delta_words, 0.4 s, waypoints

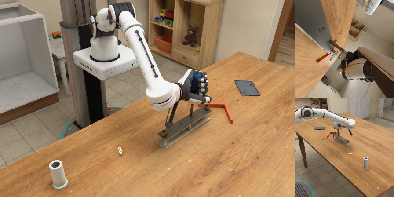R 280 554 888, 98 16 11, -14 17 97, 0, tips 49 92 145, 29 59 90, 8 56 92, -14 51 84, -31 49 80. Base. Camera 717, 1 55 84, 100 -1 0

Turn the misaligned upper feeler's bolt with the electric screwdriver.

R left 1 up 6 near 12 cw 8 tipleft 1t499501500i500501497m500510494r498510496l499506492 B500500500
